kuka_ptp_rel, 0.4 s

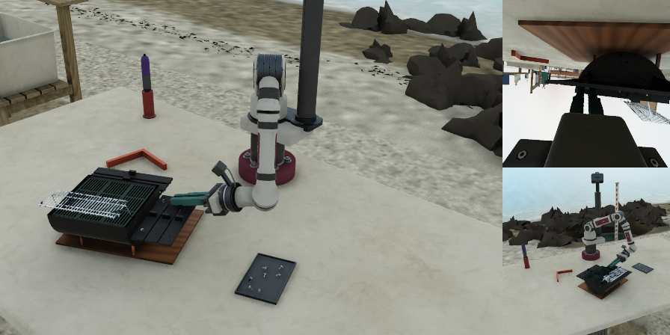R joints -37 60 100 -94 97 -49, 380 18 92, 26 -92 -30, 96 27 -1, 6. Camera 1178 902 839, -68 -55 -49, -64 77 1

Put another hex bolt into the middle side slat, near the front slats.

PTP_REL {A1 0.14, A2 -0.07, A3 0.07, A4 0.54, A5 -0.86, A6 0.07}
GRIP(6.6)
